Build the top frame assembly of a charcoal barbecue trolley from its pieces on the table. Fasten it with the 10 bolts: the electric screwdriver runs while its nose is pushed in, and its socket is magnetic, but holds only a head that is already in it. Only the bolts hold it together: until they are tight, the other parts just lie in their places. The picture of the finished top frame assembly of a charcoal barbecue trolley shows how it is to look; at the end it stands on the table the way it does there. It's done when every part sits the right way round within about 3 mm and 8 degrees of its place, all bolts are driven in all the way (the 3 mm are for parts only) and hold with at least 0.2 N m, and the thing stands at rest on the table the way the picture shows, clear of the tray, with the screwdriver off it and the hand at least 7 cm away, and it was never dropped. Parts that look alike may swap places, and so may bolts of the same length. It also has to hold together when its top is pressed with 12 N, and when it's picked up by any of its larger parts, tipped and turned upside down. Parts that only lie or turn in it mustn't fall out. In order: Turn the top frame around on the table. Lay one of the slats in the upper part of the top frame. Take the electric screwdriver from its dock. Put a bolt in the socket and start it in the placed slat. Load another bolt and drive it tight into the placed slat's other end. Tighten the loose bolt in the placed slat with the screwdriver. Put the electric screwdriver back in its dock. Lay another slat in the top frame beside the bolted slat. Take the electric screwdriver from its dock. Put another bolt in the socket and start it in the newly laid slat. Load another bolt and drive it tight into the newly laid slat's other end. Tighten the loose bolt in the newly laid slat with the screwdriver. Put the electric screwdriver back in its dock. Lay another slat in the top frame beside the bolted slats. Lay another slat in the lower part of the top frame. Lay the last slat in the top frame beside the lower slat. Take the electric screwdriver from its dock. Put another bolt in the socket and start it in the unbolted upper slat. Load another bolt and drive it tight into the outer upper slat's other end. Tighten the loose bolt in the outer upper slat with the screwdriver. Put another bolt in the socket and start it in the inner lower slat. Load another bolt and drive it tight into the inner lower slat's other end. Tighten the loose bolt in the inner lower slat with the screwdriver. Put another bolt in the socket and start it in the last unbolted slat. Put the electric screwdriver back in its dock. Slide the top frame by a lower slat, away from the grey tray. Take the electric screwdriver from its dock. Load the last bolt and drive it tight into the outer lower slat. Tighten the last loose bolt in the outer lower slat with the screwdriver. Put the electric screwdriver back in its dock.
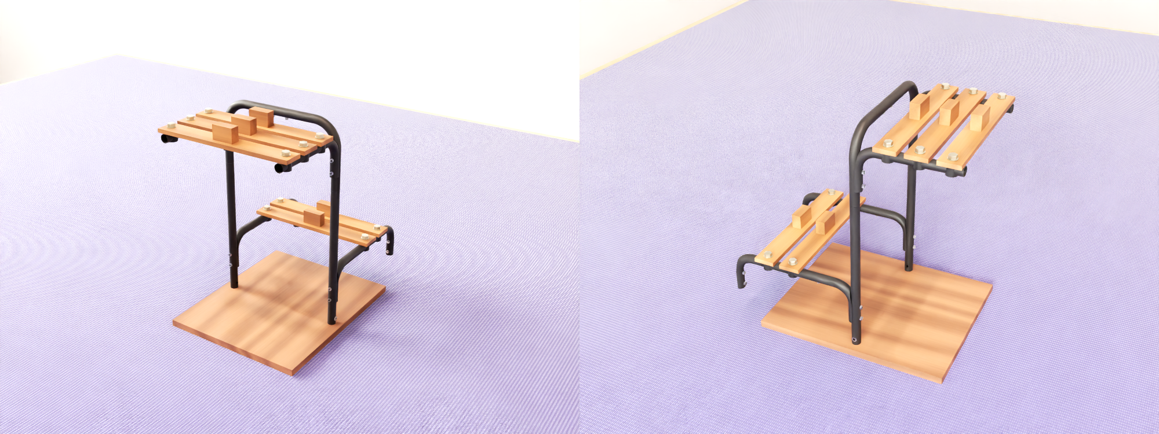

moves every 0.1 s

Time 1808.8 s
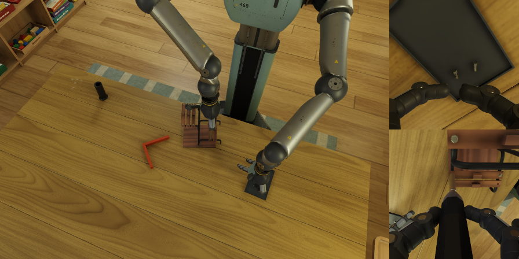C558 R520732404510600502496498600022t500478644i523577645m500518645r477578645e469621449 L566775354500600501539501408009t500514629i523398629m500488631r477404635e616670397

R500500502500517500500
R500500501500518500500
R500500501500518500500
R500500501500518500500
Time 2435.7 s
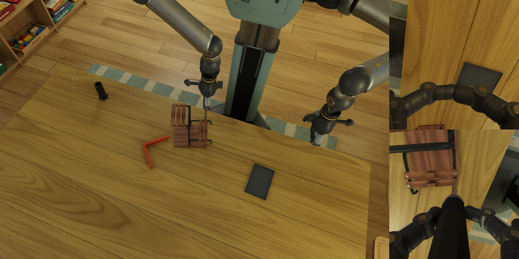C558 R515732430497600499502501600021t500478644i523578645m500517645r477577645e463616453 L613719377500600500481500402000t500507628i523412641m500496630r477420644e677631407

hold
hold
hold
hold
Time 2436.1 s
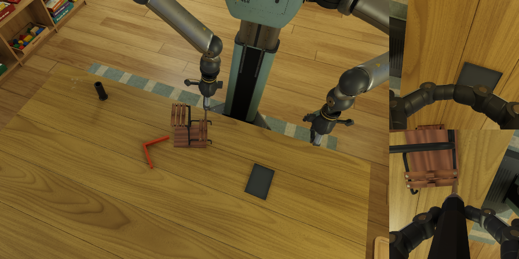C558 R515732430497600499502501600021t500478644i523578645m500517645r477577645e463616453 L613719377500600500481500402000t500507627i523412641m500496630r477420644e677631407

Rt500521491
hold
hold
hold
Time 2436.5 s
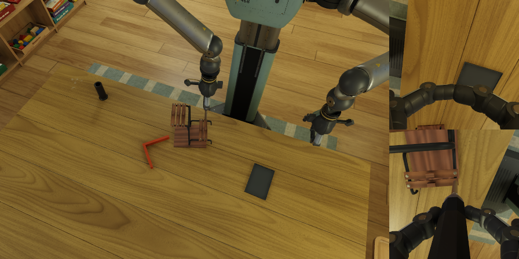C558 R515732430497600499502501600021t500479644i523578645m500517645r477577645e463616453 L613719377500600500481500402000t500507628i523412641m500496630r477420644e677631407

hold
hold
hold
hold
